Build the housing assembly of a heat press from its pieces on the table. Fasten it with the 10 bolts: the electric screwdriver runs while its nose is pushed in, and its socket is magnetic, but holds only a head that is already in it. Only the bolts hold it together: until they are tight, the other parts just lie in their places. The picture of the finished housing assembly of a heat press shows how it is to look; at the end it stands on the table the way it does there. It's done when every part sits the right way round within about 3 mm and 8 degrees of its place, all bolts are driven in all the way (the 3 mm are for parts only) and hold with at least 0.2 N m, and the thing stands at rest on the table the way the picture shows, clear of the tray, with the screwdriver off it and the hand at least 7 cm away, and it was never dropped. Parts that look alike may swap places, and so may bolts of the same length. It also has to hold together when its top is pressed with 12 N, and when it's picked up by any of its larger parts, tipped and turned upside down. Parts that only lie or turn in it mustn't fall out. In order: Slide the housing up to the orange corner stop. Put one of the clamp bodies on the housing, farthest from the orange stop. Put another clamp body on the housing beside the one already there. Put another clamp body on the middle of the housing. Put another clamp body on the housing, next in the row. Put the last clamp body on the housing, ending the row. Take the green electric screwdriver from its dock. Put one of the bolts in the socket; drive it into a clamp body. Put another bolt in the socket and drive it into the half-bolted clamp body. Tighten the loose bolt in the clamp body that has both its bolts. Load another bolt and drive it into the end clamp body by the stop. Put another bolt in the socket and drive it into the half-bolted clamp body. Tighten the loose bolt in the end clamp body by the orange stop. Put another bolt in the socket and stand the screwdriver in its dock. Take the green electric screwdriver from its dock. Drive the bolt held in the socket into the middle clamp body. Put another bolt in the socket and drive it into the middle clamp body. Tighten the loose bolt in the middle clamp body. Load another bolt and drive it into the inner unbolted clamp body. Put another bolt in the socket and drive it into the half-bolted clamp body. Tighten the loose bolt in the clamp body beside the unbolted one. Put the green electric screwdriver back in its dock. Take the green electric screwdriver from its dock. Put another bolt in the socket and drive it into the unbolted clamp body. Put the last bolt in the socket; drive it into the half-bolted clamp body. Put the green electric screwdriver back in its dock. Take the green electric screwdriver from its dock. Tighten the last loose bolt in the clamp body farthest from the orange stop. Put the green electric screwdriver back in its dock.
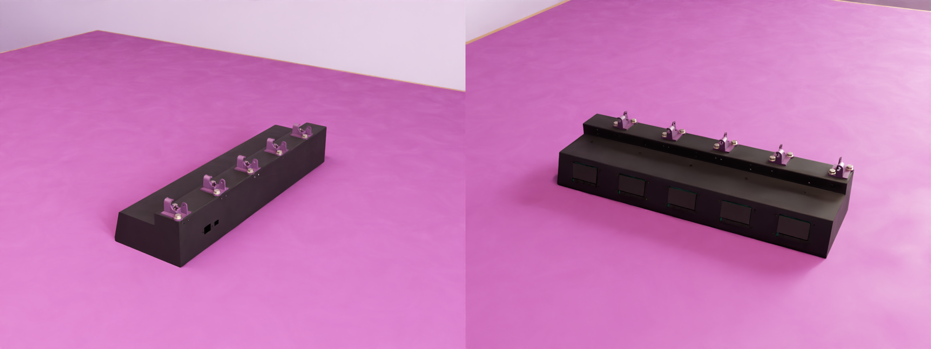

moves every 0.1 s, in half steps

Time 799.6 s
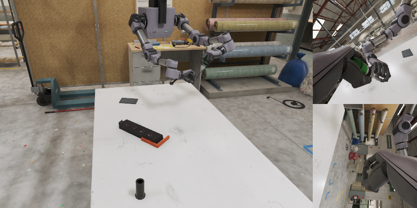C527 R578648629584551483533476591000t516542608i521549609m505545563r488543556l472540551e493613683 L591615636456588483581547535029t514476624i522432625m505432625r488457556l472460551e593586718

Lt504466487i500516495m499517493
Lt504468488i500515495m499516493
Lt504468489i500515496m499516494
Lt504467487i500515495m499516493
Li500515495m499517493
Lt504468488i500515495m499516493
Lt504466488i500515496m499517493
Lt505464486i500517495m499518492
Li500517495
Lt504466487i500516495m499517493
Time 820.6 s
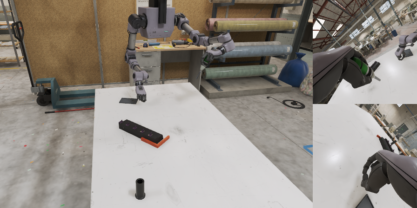C527 R476705655492599493542497409000t515540608i521551609m505544566r488542559l473539554e443638754 L591615636456588483581547535029t515476624i522432625m505432625r488457556l472460551e593586718

Li500513497m499514494
Lt503468489i500514496m499515494
Lt504464486i500516495m499517493
Lt504465486i500516495m499517493
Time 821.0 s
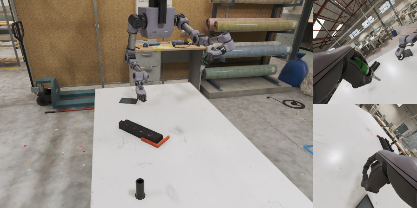C527 R476705655492599493542497409000t515540608i521551609m505544566r488542559l473539554e443638754 L591615636456588483581547535029t515476624i522432625m505432625r488457556l472460551e593586718

Lt504466487i500516495m499517493
Li500516495m499517493
Li500516495m499517493
Lt503467488i500515496m499516493
Lt503468489i500515496m499516494
Li500514496m499516494
R500498500 Lt504469489i500514496m499515494
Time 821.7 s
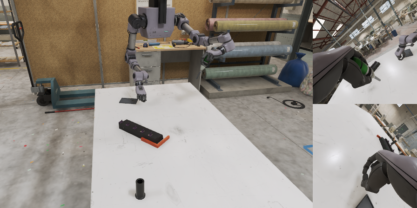C527 R476705655492599493542497409000t515540608i521551609m505544566r488542559l473539554e443638754 L591615636456588483581547535029t515476624i522432625m505432626r488457556l472460551e593586718

R500490500 Lt503470490i500514497m499515494
R501478501500498500500 Li500514496m499515494
R510468498496492499500 Lt503471490i500514496m499515494
R518460495493488499500 Lt503472491i500513496m499514494
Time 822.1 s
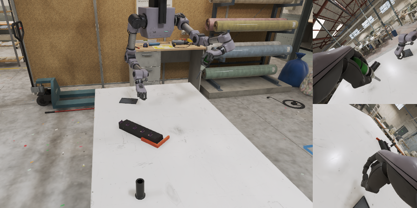C527 R477699655493599490545495411000t515540608i521551609m505544566r488542559l473539554e443638755 L591615636456588483581547535029t515476624i522432626m505432626r488457556l472460551e593586718

R531462493490480496500 Lt503473491i500512496m499514494
R541468491487474496500 Lt503471490i500513496m499515494
R548472489484472497500 Li500513496m499514494
R550476489483470495500 Lt504465487i500516496m499517493
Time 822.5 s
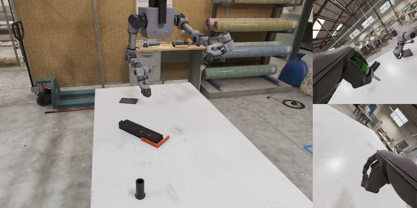C527 R486692653498598480561485422000t515540608i521551609m505544566r488542559l473539554e445638756 L591615636456588483581547535029t515476624i522432625m505432625r488457556l472460551e593586718

R553478489481468494500 Lt505463485i500517495m499518492
R552478487483468495500 Li500517495m499518492
R550478486484468494500 Lt504464486i500517495m499518492
R550478483484468494500 Lt504465487i500516495
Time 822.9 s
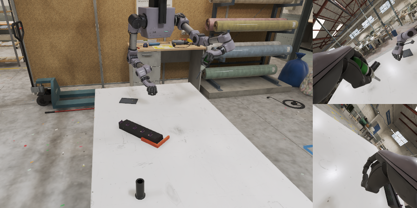C527 R498687650508594467577473442000t515540608i521551609m505544566r488542559l473539554e448639754 L591615636456588483581547535029t515476624i522432625m505432625r488457556l472460551e593586718

R550478483483468495500 Lt504466487i500516495m499517493
R552476485483468495500 Lt504468489i500515496m499516494
R550476486484468494500 Lt504470489i500514496m499515494
R552478485484468494500 Lt504471490i500513496m499514494
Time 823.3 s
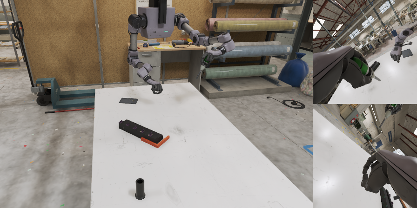C527 R510682646520589459587465465000t515540608i521551609m505544566r488542559l473539554e450640748 L591615636456588483581547535029t515476624i522432625m505432626r488457556l472460551e593586718

R553480486483466495500 Lt503472491i500513497m499514495
R555480487483466495500 Li500513497m499514495
R553480486484468494500 Lt503471490i500513496m499514494
R549480485484468494500 Lt503472491i500513496m499514494
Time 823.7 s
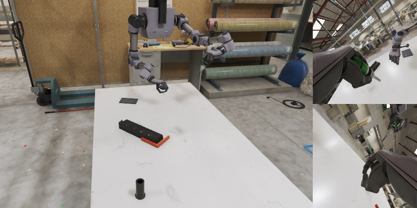C527 R522678643533582454591459492000t515540608i521551609m505544566r488542559l473539554e453641740 L591615636456588483581547535029t515476624i522432626m505432626r488457556l472460551e593586718

R549476485483468495500 Li500513496m499515494
R549476485484468497500 Lt503467488i500515496m499516493
R550476483486468495500 Lt504465487i500516496m499517493
R551476482484468494500 Li500516495
